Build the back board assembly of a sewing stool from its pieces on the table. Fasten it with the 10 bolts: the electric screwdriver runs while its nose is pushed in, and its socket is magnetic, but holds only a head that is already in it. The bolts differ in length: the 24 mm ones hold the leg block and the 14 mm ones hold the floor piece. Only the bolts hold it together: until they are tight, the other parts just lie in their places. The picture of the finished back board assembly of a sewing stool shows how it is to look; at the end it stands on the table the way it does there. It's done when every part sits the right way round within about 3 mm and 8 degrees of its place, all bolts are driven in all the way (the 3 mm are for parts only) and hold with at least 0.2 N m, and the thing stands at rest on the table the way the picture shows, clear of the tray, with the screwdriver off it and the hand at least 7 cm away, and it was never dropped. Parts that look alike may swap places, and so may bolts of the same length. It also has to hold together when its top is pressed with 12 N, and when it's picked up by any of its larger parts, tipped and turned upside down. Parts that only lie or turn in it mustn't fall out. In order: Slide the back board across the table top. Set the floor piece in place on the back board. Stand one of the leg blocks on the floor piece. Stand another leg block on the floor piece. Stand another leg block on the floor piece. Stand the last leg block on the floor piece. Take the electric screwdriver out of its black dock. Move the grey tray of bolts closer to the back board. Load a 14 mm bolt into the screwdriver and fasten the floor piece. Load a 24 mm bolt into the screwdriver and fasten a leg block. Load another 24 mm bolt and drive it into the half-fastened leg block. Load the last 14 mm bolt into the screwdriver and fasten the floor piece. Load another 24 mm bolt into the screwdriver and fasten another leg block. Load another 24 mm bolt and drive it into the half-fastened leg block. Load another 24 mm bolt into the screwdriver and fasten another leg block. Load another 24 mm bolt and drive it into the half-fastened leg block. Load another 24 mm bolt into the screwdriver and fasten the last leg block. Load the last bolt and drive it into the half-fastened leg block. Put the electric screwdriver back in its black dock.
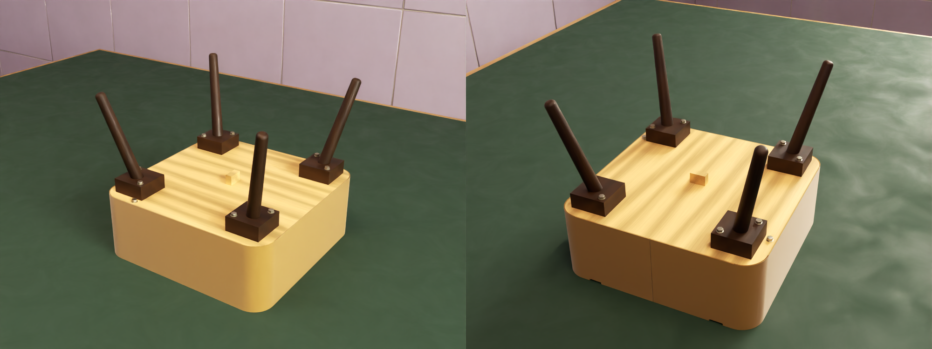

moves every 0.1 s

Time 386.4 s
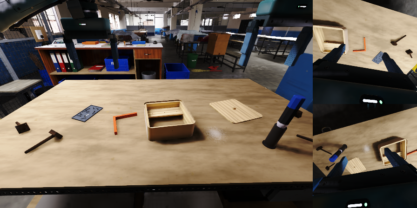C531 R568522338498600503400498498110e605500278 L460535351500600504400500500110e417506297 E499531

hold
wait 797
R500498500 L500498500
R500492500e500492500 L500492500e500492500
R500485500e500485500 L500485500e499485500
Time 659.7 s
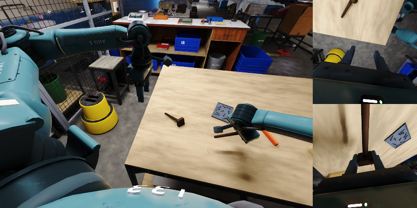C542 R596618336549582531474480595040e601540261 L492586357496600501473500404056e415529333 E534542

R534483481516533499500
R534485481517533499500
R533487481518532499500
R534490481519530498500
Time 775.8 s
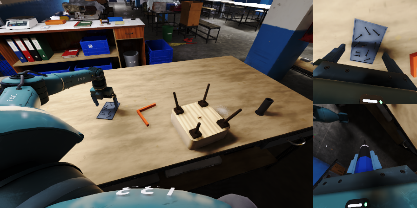C542 R616550271504600500536498593032e627523203 L419640399500600497599499486110e408554326 E530542

hold
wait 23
L500502500
L500504500
L501507500
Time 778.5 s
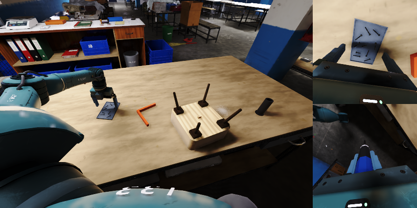C542 R616550271504600500536498593032e627523203 L419641399500600497599499486110e408555326 E530542

L501511500
L500513500
L500513500
L500511500
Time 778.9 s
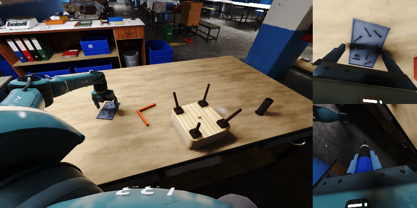C542 R616550271504600500536498593032e627523203 L420646399500600497599499486110e410557327 E530542

L500509499
L500506500
L500503500
L500501500
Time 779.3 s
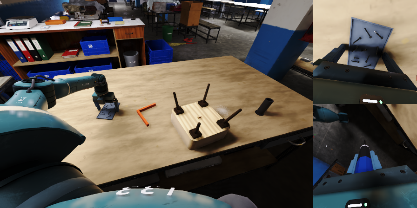C542 R616550271504600500536498593032e627523203 L420649399500600497599499486110e411559327 E530542

hold
L499500500500500500460
L500500500500500500460
L500500500500500500460
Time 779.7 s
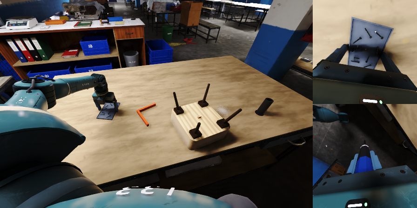C542 R616550271504600500536498593032e627523203 L420649399500600497599499486096e411559327 E530542

L500500500500500500460
L498500500500500500490
L498500500500500500490
L498500500500500500490
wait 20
L498499500
L498497500
L498493500
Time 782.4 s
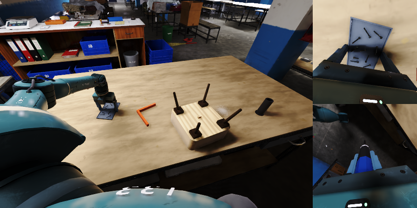C542 R616550271504600500536498593032e627523203 L420649399500600497599499486096e411558327 E530542

L498488500
L503482499
L508476497501502500500
L515476493500505500500
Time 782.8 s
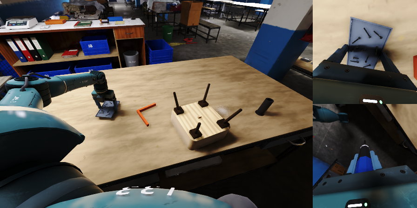C542 R616550271504600500536498593032e627523203 L421644398500600497599500485096e408556326 E530542

L524478489500507500500
L533481485500508500500
L539483482500510499500
L542487481500511499500
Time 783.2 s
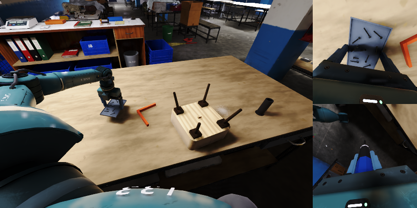C542 R616550271504600500536498593032e627523203 L435636392500600497596499472096e406552324 E530542

L544492480500512500500
L546495479500512500500
L545497479500512500500
L544499478500512499500
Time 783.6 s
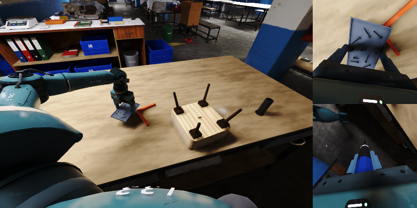C542 R616550271504600500536498593032e627523203 L455635384499600497590500455096e409554327 E530542

L542499478500511499500e515503509
L540498480500511500500
L537497482500510500500
L529498485500508500500
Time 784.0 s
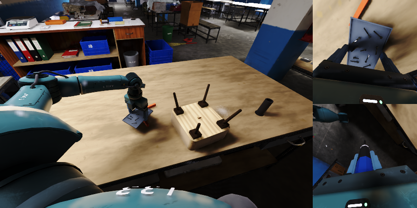C542 R616551271504600500536498593032e627523203 L473636376498600497581500441096e416556330 E530542

L519497490500505499500
L510497495500503500500
L504497498
hold
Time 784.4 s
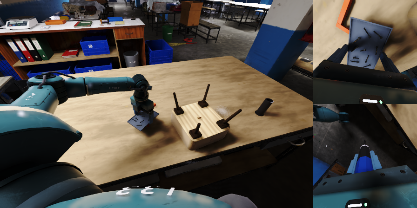C542 R616551271504600500536498593032e627523203 L479637374498600497578500437096e419558332 E530542

hold
hold
hold
B501498506
B503495518
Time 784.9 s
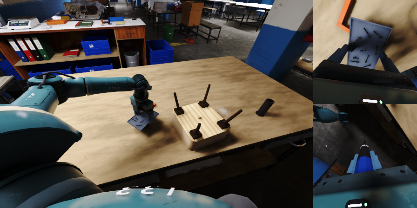C542 R616551271504600500536498593032e627523202 L479636374498600497578500437096e419558332 E530542

B505491532
B508488545
B510485556
B511483565
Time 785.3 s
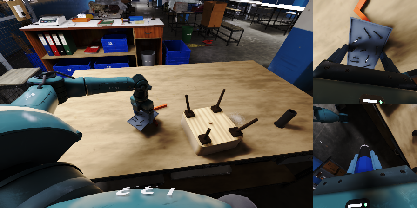C542 R616551271504600500536498593032e626523199 L479637374498600497578500437096e420558333 E530542

B512481571
B513480572
B512481571
B511482566
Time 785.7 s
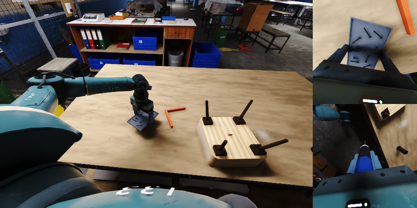C542 R616551271504600500536499593032e625523199 L479637374498600497578500437096e420558333 E530542

B510484560
B509487550
B507490537
B504494524
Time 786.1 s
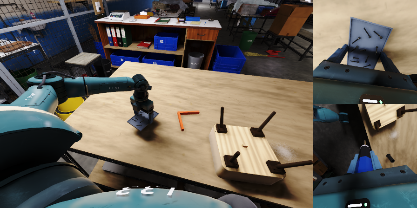C542 R616551271504600500536499593032e627523201 L479637374498600497578500437096e419557332 E530542

hold
hold
hold
hold
hold
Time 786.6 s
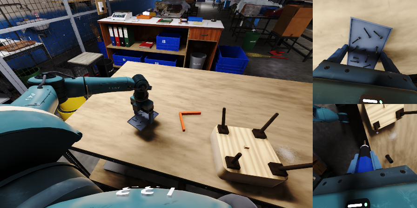C542 R616551271504600500536498593032e627523203 L479637374498600497578500437096e419558332 E530542

hold
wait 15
L503499498
L508501496
L515505492
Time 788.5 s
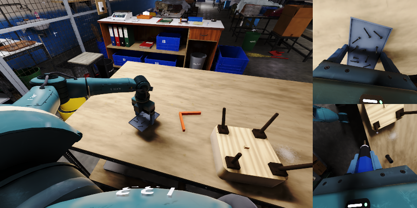C542 R616551271504600500536498593032e627523203 L481638373498600497578500437096e420558332 E530542

L522508488
L529512485500499500500
L532513485
L530513485
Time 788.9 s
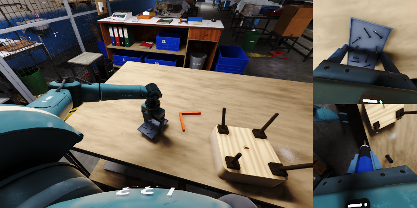C542 R616551271504600500536498593032e627523203 L494645367498600497578500438096e428563334 E530542

L526510487
L519506490500499500500
L511502494
L504500497
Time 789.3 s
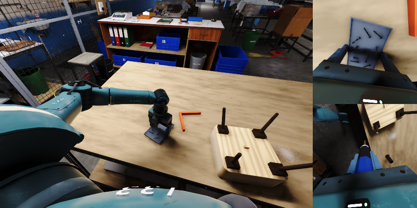C542 R616551271504600500536498593032e627523203 L501648363498600497579500439096e435567335 E530542

hold
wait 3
L500498499
L501500499
L501501499
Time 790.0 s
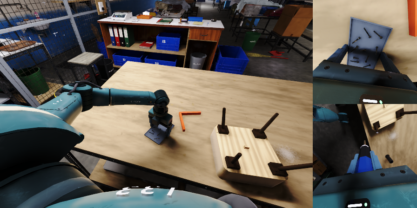C542 R616551271504600500536498593032e627523203 L501649362498600497579500439096e435567335 E530542

L500501500
L499501500
L499500500
L499500500
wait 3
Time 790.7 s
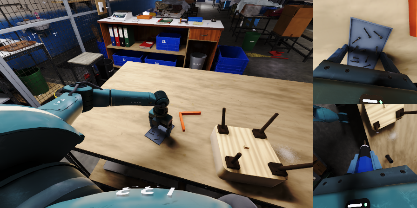C542 R616551271504600500536498593032e627523203 L501650363498600497579499439096e436568335 E530542

hold
L499503500501500500514
hold
hold
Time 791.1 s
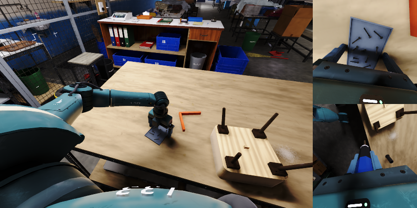C542 R616551271504600500536498593032e627524203 L501651363499600497579500439110e435568335 E530542

hold
hold
L499500500
L499496500
L500488500
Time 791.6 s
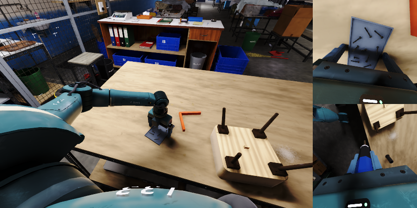C542 R616551271504600500536498593032e627523203 L501649363498600497579500439110e435568335 E530542

L501482500
L500479500
L499480500
L500485500
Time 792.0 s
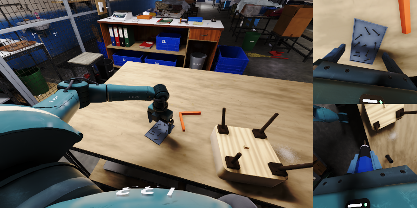C542 R616551271504600500536498593032e627523203 L501641363499600498579500439110e433564335 E530542

L500492500
hold
hold
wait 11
E489500
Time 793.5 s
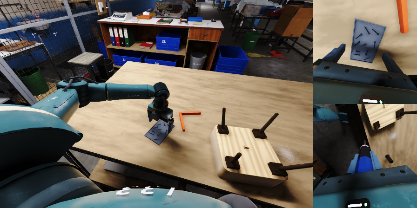C542 R616551271504600500536498593032e627523203 L501640363498600497579500439110e433564336 E530542

E464501
E433502
E410503
E406503
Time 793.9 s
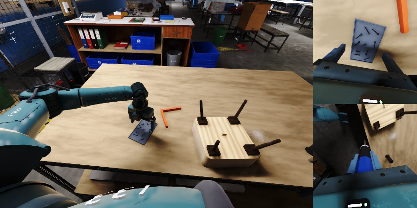C542 R604551297503600501513498599032e630523233 L471639360499600497591500458110e411563318 E517542

E424503
hold
hold
hold
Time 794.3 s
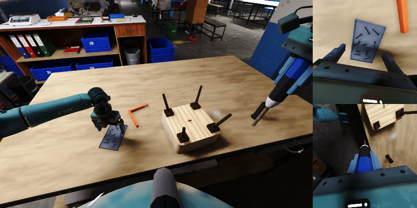C543 R584550321503600502488498599032e626523266 L439639348500600497598500483110e392563293 E502543

hold
hold
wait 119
L500500500500500500460
L500500500500503500460
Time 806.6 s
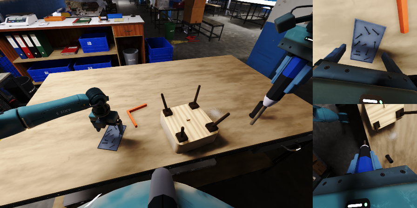C543 R583550322503600502487498599032e625523267 L438639348500600497599500483102e392563292 E502543

L499501500500507500460
L498502500500514500460
L497503500500521500460
L497504500500526500460
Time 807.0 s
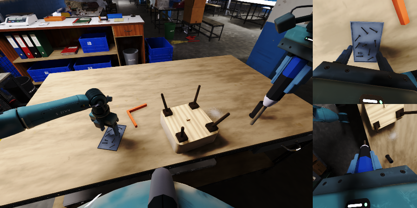C543 R583550322503600502487498599032e625523267 L438640349499600497591500459066e391563292 E502543

L496504499500529500460
L496504499500531500460
L497504499500532500460
L497504499500529500465
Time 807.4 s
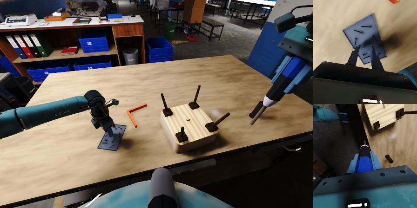C543 R583550322503600502487498599032e625523267 L440642351498600498563500422030e391562291 E502543

L496503500500525500500
L497502500500518500500
L498502500500510500500
L499501500500505500500e500496501
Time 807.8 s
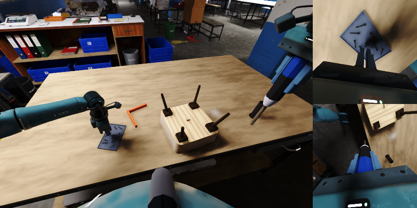C543 R583550322503600502487498599032e625523267 L440643351497600499543500410006e390562291 E502543

hold
hold
hold
hold
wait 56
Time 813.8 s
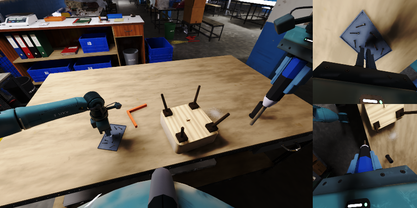C543 R583551322503600502487498599032e625523267 L440644351497600499542500409006e390561291 E502543

L502505500500501500500
L504510500
L503510500499501500500
L501507500
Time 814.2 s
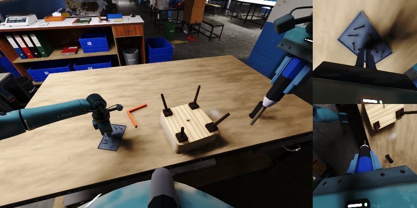C543 R583551322503600502487498599032e625523267 L441647351497600498541499409006e392563292 E502543

L500505500
L500503500
L500502500
L500501499
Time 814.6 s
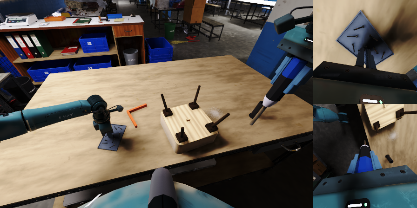C543 R583551322503600502487498599032e625523267 L441648351497600498541499409006e392564292 E502543

hold
hold
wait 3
L500502500
L500505501
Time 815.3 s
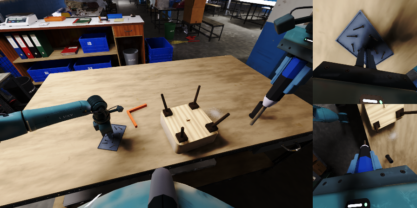C543 R583551322503600502487498599032e625523267 L441649351497600498541499409006e392564292 E502543

L500506500500500500497
hold
L500501500
hold
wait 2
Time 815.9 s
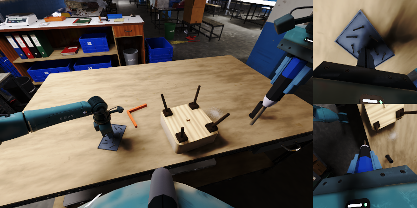C543 R583551322503600502487498599032e625523267 L441650351497600498541499409002e393564292 E502543

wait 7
R499497500 L500500500
R497493500 L500496500
R490490501500500501500e495490504 L500489500
R480488503500500502500 L500481500500500499500
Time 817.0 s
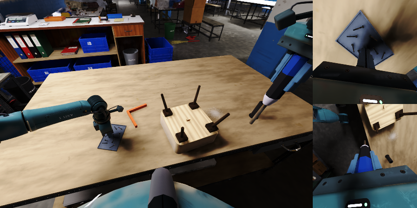C543 R581549322502600502487498599032e624521268 L441648351497600498541499409002e392563292 E502543

R469490506499500503500 L505477499501501495500
R459495508499500505500e484489521 L513477497503502490500
R452499509499500506500 L523480494504503483500
R449501508499500506500 L533482491506505476500
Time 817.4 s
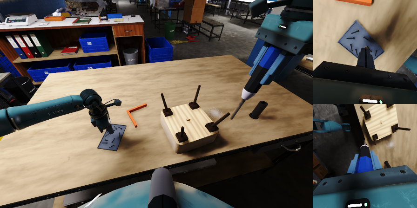C543 R565546325496600500487499599032e618516277 L448637350512599502538497408002e387561289 E502543

R447502508499500506500 L539485489509506470500
R448500508499500507500e476492524 L541485488510506468500
R448500509499500507500 L543484487511506467500
R449501509499500506500 L544483487512505467500
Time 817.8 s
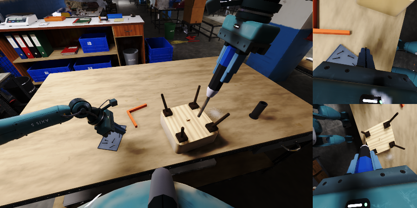C543 R542548329487599498487500599032e607514288 L469629345555582512527495404002e381564279 E502543

R448501510499500506500 L541483488511504469500
R447500510499500506500 L535484489510503473500
R448499509499500506500e466496519 L527488491509502479500
R449499508499500507500 L517493494506502486500
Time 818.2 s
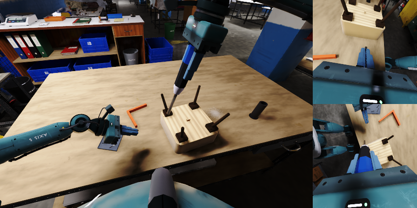C543 R519548333478598496487501599032e592513298 L486619341583552519522500402002e381572272 E502543

R454502508499500506500 L510496497503501492500
R462509507499500505500 L504498499501500496500
R473516505500500504500
R485524503
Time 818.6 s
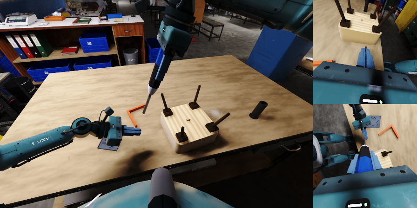C543 R502552336471596495487502599032e581515304 L488617340587545520521501402002e382576270 E502543

R494530501
R499534500
R501533499
R501529499
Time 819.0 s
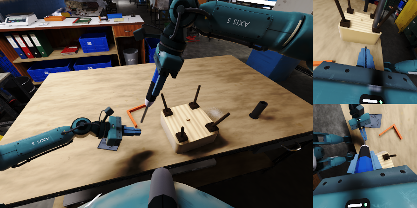C543 R500567336471595495487501599032e582522305 L488617340587545520521501402002e382576270 E502543

R501523500
R500515500
R500507500
hold
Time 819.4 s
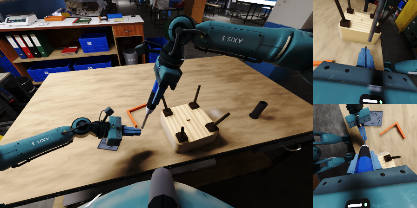C543 R500575336471596495487501599032e583526306 L488617340587545520521501402002e382576270 E502543

hold
hold
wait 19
L502497499
L504493499
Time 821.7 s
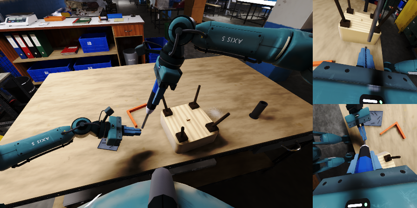C543 R500575336471596495487501599032e583526306 L489616340587545519521501402002e382575270 E502543

L503492499
L502493500
L502494500
L502495500
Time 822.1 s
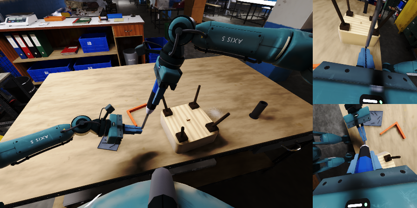C543 R500575336471596495487501599032e583526306 L490613340587545520521501402002e381574271 E502543

L502496500
L502495500
L503493500e499495504
R500501500500500501500 L503492500
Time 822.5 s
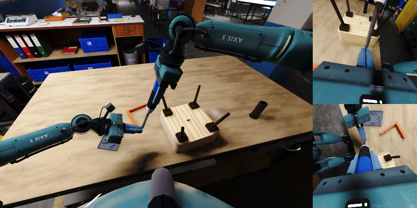C543 R500574336471596495487501599032e583525306 L490612340587546520521501402002e381573272 E502543

L503492500
R499503499 L504493500
hold
L502496501
